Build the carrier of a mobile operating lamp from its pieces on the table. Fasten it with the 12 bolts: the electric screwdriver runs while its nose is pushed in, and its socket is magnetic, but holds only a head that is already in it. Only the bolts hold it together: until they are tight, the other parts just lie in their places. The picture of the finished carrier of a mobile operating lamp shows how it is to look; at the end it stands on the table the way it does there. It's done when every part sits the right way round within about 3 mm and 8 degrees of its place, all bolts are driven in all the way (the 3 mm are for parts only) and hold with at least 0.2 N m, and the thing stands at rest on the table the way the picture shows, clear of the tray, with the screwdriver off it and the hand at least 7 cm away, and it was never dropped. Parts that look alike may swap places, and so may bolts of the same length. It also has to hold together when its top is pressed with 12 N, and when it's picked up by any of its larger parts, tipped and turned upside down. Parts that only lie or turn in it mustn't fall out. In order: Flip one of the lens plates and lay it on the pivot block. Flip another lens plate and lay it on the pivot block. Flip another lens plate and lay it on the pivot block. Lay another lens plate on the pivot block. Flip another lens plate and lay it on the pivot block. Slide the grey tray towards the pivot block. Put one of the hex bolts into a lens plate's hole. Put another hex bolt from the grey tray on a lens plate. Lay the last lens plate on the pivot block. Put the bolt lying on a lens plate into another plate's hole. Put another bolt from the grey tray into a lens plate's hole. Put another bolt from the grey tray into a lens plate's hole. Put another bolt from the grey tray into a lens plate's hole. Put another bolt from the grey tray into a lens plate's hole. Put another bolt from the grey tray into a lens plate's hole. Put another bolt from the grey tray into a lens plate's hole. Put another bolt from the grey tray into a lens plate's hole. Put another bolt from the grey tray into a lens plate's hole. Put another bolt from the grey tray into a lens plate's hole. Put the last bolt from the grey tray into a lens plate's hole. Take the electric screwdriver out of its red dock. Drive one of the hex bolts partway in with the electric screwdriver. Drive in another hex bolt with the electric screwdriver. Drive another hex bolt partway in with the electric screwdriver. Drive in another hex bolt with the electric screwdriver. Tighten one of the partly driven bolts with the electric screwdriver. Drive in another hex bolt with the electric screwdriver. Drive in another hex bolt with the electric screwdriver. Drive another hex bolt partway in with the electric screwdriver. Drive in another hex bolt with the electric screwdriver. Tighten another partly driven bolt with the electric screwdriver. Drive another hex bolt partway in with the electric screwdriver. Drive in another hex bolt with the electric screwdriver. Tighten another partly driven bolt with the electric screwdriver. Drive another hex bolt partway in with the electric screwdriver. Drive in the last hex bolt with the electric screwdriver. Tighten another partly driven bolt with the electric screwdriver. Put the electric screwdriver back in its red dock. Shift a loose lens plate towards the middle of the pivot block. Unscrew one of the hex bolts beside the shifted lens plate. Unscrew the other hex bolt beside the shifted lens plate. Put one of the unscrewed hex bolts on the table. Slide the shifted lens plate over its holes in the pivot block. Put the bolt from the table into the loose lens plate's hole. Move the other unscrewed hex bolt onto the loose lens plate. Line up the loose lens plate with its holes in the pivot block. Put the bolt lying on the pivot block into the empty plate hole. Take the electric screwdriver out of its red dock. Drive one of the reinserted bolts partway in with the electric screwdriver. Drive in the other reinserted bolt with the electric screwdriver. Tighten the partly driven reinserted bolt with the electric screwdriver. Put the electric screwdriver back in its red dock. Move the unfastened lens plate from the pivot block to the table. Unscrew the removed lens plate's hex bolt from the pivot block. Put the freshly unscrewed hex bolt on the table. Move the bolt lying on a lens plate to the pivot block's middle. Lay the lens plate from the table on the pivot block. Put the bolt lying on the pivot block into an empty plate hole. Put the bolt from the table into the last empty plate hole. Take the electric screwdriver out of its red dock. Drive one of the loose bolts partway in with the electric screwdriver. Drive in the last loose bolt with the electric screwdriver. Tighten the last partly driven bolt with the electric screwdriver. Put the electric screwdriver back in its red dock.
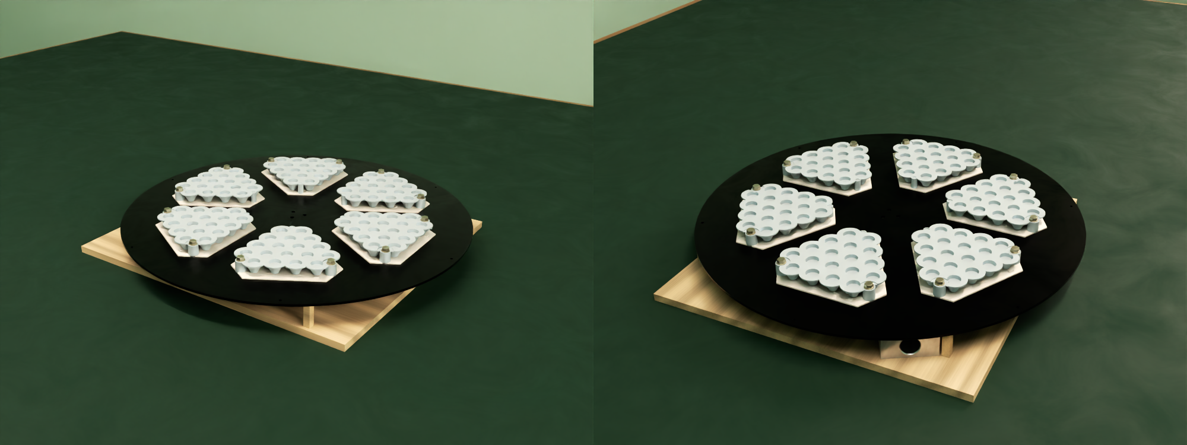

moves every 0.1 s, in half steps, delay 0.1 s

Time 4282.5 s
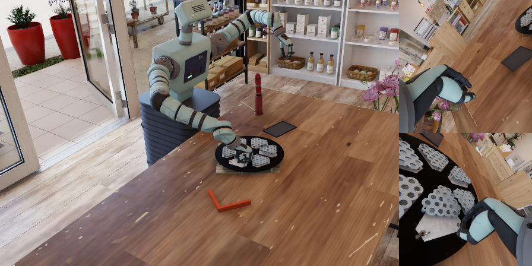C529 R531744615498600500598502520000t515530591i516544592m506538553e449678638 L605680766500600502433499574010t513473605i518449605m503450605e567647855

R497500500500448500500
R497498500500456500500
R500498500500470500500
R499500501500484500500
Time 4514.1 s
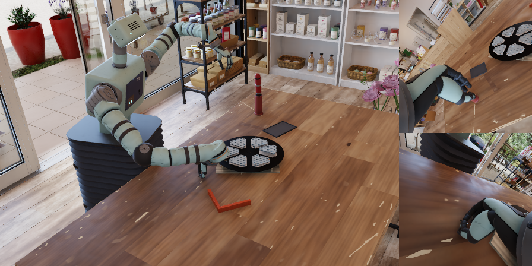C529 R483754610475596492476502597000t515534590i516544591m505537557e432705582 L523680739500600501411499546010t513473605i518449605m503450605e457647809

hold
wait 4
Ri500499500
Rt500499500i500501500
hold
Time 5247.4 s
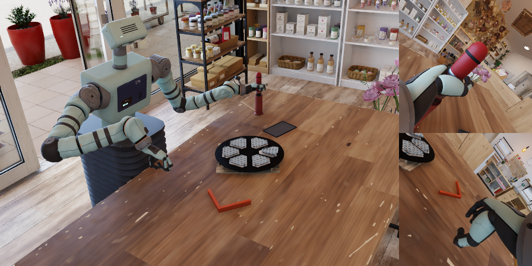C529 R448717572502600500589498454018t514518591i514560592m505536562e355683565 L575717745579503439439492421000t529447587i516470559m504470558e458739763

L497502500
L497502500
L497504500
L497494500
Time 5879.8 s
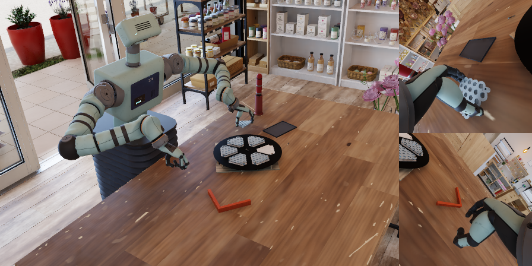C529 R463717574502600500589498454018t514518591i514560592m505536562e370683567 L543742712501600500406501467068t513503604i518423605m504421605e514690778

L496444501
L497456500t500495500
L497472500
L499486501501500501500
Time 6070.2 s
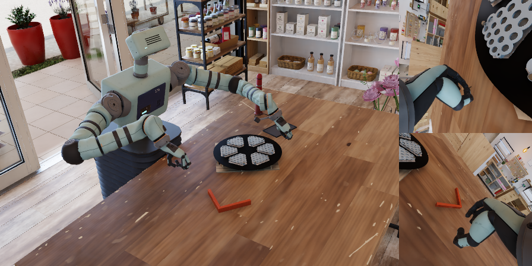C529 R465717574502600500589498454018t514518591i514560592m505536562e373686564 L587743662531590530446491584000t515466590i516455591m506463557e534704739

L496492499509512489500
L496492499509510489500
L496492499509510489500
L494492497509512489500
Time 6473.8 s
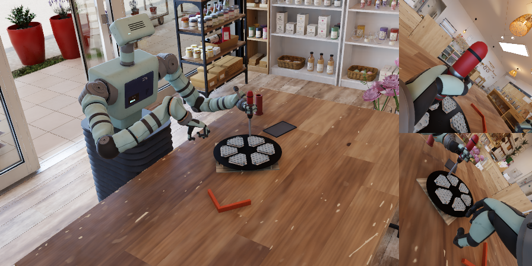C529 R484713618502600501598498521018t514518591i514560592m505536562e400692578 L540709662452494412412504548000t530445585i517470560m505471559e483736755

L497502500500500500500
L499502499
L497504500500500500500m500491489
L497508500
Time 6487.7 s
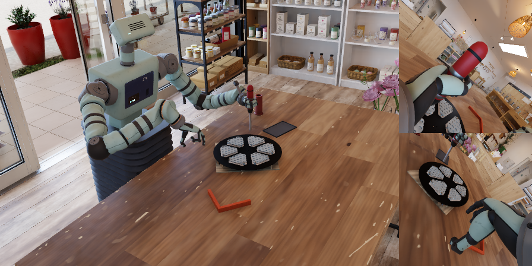C529 R475713607502600501600498501052t513496604i513584605m505536562e386689574 L541699664453494412412504547000t530445585i517470559m505471559e488731760

R443506439500534500500t499496499i500504499 L522468571500480500500
R445506439499532501500e438492497 L527476582500478500500e481494544
R451504436499532501500 L530480588500478500500t499496498
R455504437499532501500 L529480589500478500500
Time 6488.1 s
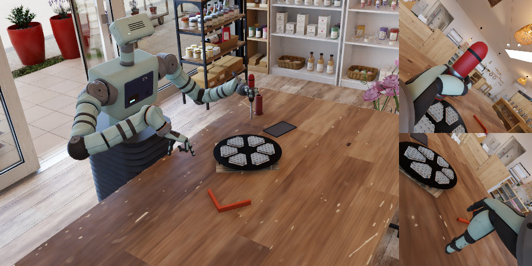C529 R464715593502600500597498476061t513490603i513589604m505536562e371686573 L547693680467494406406503533000t530445585i516470560m505471559e484729771

R455502443499530501500 L529480589499476499500
R461498454500526500500 L530482591499476499500
R471500470500518500500 L532484589500476500500i502492487
R482500481499510501500 L532484587500476500500e480494528
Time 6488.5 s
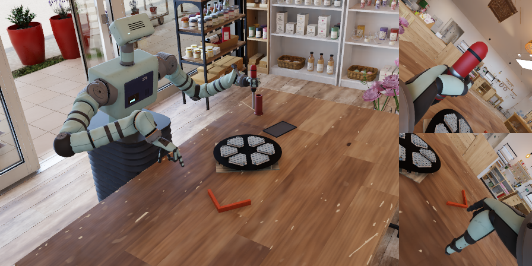C529 R455716582502600500590498456061t513489603i513589604m505536562e361682573 L554689701485494401401504515000t530445586i516470560m505471559e479726781

L529484587500476500500
L527484588500476500500
L529480589500476500500
L529480587500476500500
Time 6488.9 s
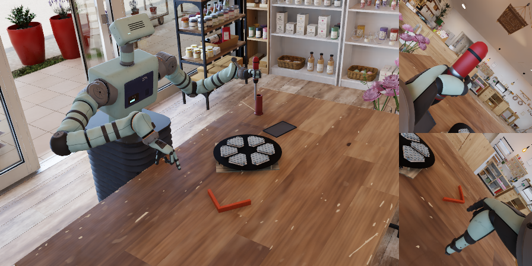C529 R454716580501600500588499453061t513489603i513589604m505536562e361682573 L561686720503494400400503497000t530445586i517470560m505471559e474724788

L527484582501476499500
L525488568501480499500m499491488e494496508
L519490545500486500500
L511494526500492500500
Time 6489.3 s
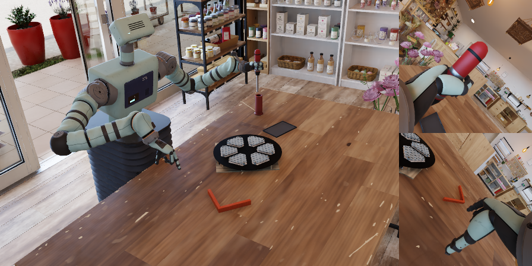C529 R454716580501600500588499453061t513489603i513589604m505536562e361682573 L567683737518494402402504482000t530445586i517470560m504471559e473723791

L503496511
hold
Lt498496498m500491489
L497496500501498501500
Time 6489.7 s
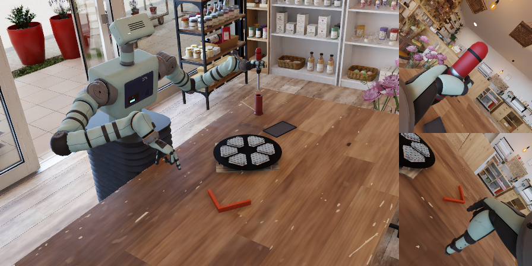C529 R454716580501600500588499453061t513489603i513589604m505536562e361682573 L569683739520493402402504480000t530445586i517470560m504471559e473723791

Lm501491489
hold
hold
hold
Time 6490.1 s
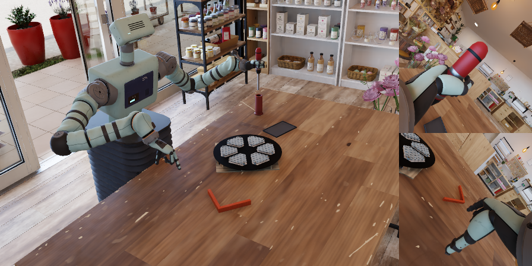C529 R454716580501600500588499453061t513489603i513589604m505536562e361682573 L569683739521494402402503479000t530445585i517470560m505471559e472722791

hold
hold
hold
hold
hold
hold
Lt498496497
hold
hold
hold
Lt498497498
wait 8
Lm499491488
hold
hold
Lt499498499
hold
hold
Lm501491489
hold
hold
hold
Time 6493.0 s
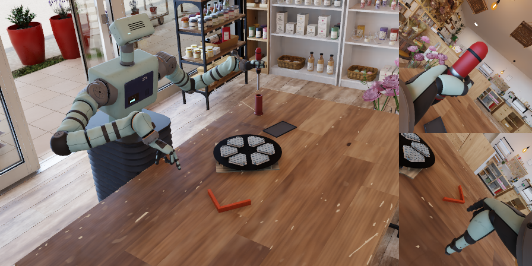C529 R454716580501600500588499453061t513489603i513589604m505536562e361682573 L569683739521494402402503479000t530445586i517470560m505471559e472722791

hold
hold
hold
Lt498497499
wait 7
Lt499496498
hold
hold
hold
Lt498496497
Li501492486
Lm499491489
hold
hold
hold
hold
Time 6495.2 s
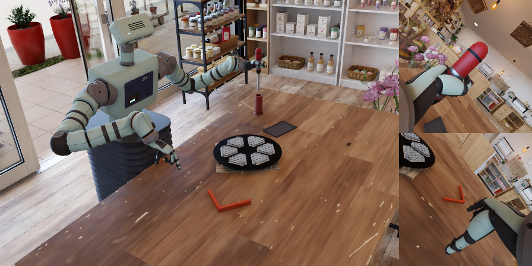C529 R454716580501600500588499453061t513489603i513589604m505536562e361682573 L569683739521494402402503479000t530445585i516470560m504471559e472722791

Lm501491489
Li502492486
hold
hold
Lt499497499
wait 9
Lt498496497
hold
hold
hold
hold
Lt498497498i502492487
hold
hold
hold
hold
hold
hold
Lm499491489
hold
Lt499497499
hold
hold
Lm500491489
hold
L497496500m501491489
L499504501
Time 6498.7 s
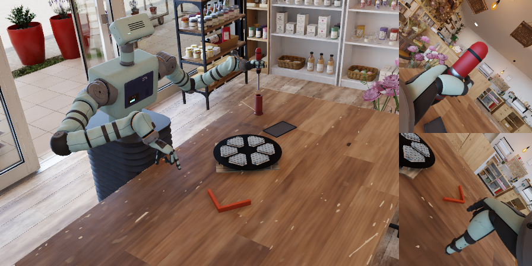C529 R454716580501600500588499453061t513489603i513589604m505536562e361682573 L569683739521494402402503479000t530445586i517470560m504471559e472722791

L499514504
L497524506501502499500
L496532507
L497532506501500499500
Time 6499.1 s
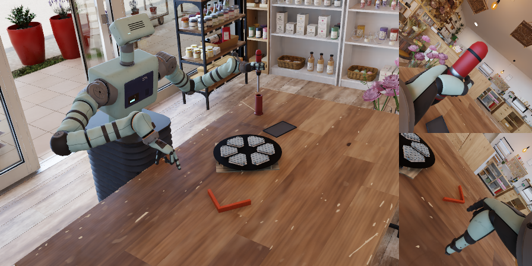C529 R454716580501600500588499453061t513489603i513589604m505536562e361682573 L569688740520494402402504480000t530445586i517470560m505471559e470725789

L499532504
L497534503503500500500
L494534503
L494534503
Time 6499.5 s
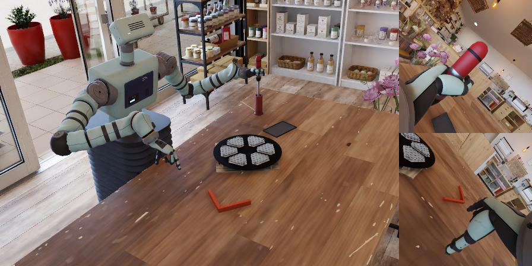C529 R454716580501600500588499453061t513489603i513589604m505536562e361682573 L569697741520494402402505479000t530445586i517470560m505471559e468729785

L496532501
L497532500t498496497
L500532500
L500532500
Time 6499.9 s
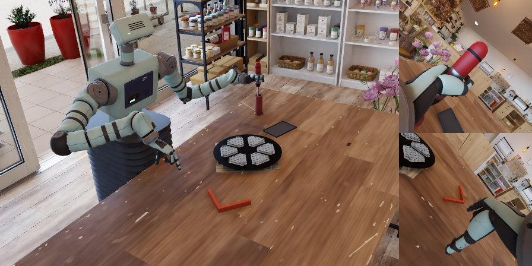C529 R454716580501600500588499453061t513489603i513589604m505536562e361682573 L568705741520494402402504479000t530445586i517470560m505471559e465733781

L499532499
L499524499i501492487
L497516500
hold
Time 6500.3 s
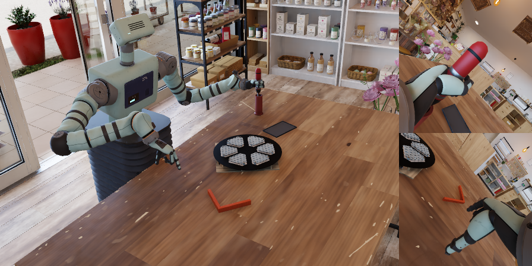C529 R454716580501600500588499453061t513489603i513589604m505536562e361682573 L569712740520494402402504479000t530445585i516470560m505471559e464735778

L499498501
Lm499491488
Lt498497499
hold
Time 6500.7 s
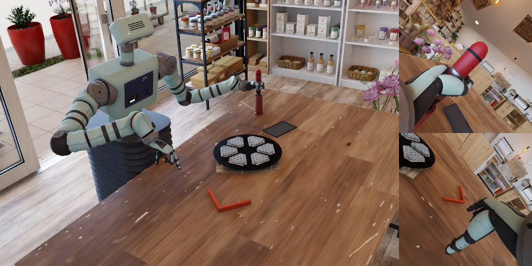C529 R454716580501600500588499453061t513489603i513589604m505536562e361682573 L569713740520495402402504480000t530445585i516470560m504471559e464735778

hold
L497496500
L497498500
L497502500m501491489
L497506500
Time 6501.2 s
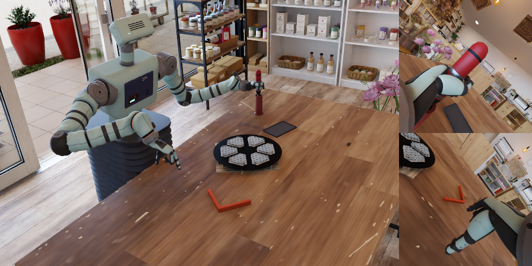C529 R454716580501600500588499453061t513489603i513589604m505536562e361682573 L569714740520495402402504479000t530445586i516470560m504471559e464735777

L497506500
L497506500
L499504499
L500504500
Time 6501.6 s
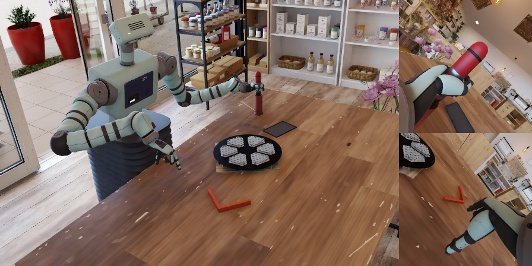C529 R454716580501600500588499453061t513489603i513589604m505536562e361682573 L569716740520494402402504479000t530445586i516470560m505471559e464736776

L500506500i502492486
L499506499t499496498
L497506500
L497494500
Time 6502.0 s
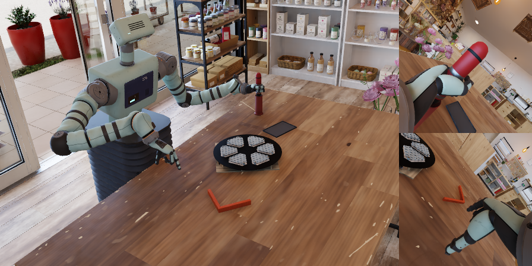C529 R454716580501600499588499453061t513489603i513589604m505536562e361682573 L569718740520495402402505480000t530445586i516470560m505471559e464736775

Lt499496497
hold
L497496500
hold
hold
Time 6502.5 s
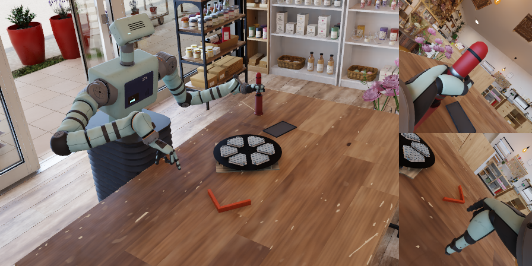C529 R454716580501600500588499453061t513489603i513589604m505536562e361682573 L569717740520495402402505480000t530445585i517470560m505471559e464736776

hold
hold
Lt498497498
hold
hold
hold
Li502492487
hold
hold
hold
hold
Lm499491489
Lt498497499
hold
hold
hold
hold
Lm501491489
Lt499497498
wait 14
Li501492487m499491488
hold
Lt499501501i500497497m500497497
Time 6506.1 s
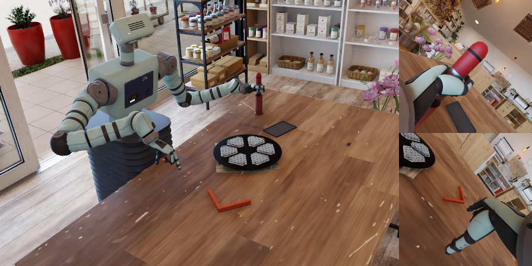C529 R454716580501600500588499453061t513489603i513589604m505536562e361682573 L569717740520495402402505480000t530445585i516470560m504471559e464736776

Lt499510509i500500512m500497503
Lt497529519i501487536m500489527
Lt489550518i503458544m500466541
L499498499499500499500t486549511i504444533m499449539
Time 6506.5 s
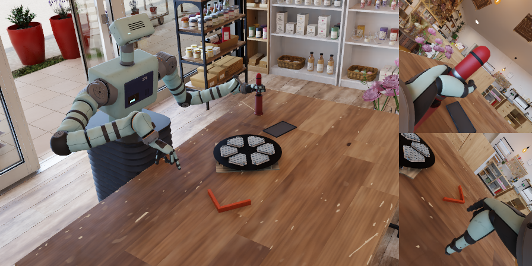C529 R454716580501600499588499453061t513489603i513589604m505536562e361682573 L569717740520495402402505480000t528470603i517460594m504462584e464736776

L499498499t487534502i500454511m499453522
Lt491521497i499475498m500469505
Lt495512497m500484500
Lm500492499
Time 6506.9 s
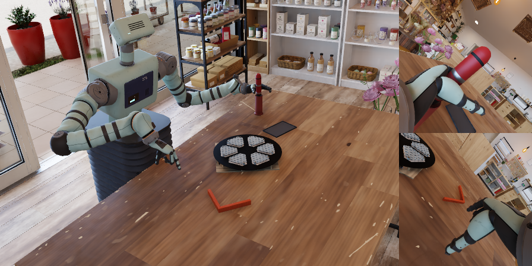C529 R454716580501600500588499453061t513489603i513589604m505536562e361682573 L569717740520494402402505480081t514507604i518413605m504414606e464736775

hold
hold
L494498506
L491498514
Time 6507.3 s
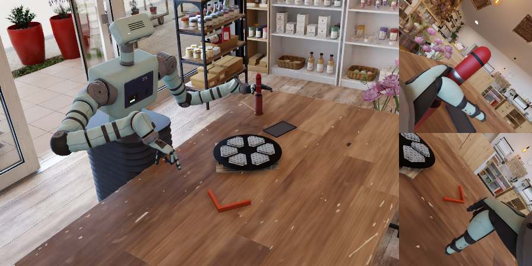C529 R454716580501600500588499453061t513489603i513589604m505536562e361682573 L569717741520494402402505480081t513511603i518413605m503410605e464736775

L490498530
L490500544
L488500554
L485498556
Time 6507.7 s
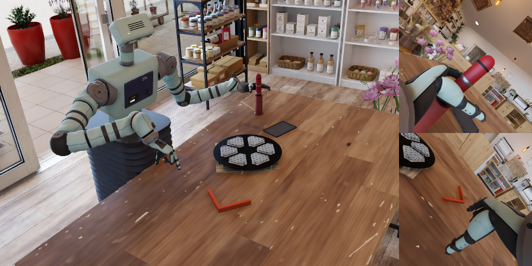C529 R454716580501600500588499453061t513489603i513589604m505536562e361682573 L567718750520494402402505480081t513511603i518413605m503410605e462735779

L485498556
L487500558
L487500555
L487500555
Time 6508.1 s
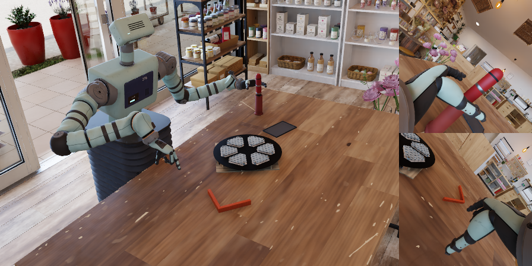C529 R454716580501600500588499453061t513489603i513589604m505536562e361682573 L564718762520494402402505480081t513511603i518413605m503410605e460733783

L487500552
L487500549
L488500539
L493498527
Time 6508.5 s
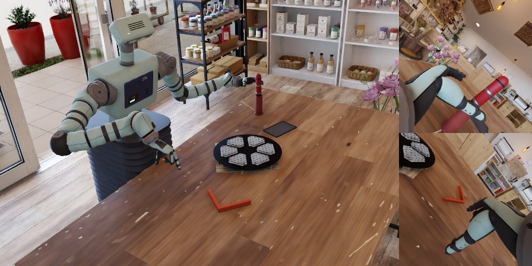C529 R454716580501600500588499453061t513489603i513589604m505536562e361682573 L561719773520494402402505480081t513511603i518413605m503410605e459731787

L496496513
hold
L497498500
hold
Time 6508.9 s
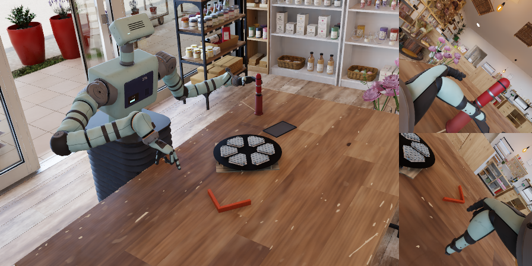C529 R454716580501600500588499453061t513489603i513589604m505536562e361682573 L561719774520494402402505480081t513511603i518413605m503410605e459730787

hold
hold
hold
hold
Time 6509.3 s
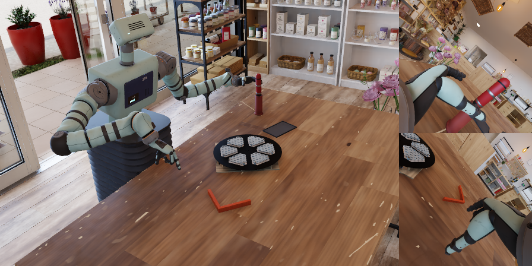C529 R454716580501600500588499453061t513489603i513589604m505536562e361682573 L561719774520494402402505480081t513511603i518413605m503410605e459731787

hold
hold
hold
hold
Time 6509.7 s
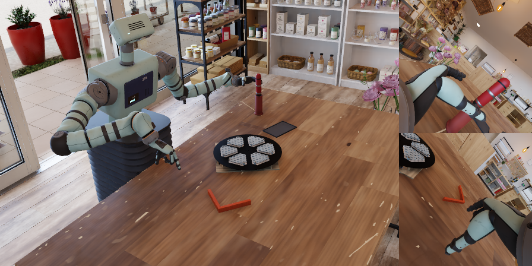C529 R454716580501600500588499453061t513489603i513589604m505536562e361682573 L561719774520494402402505480081t513511603i518413605m503410605e459731787

done
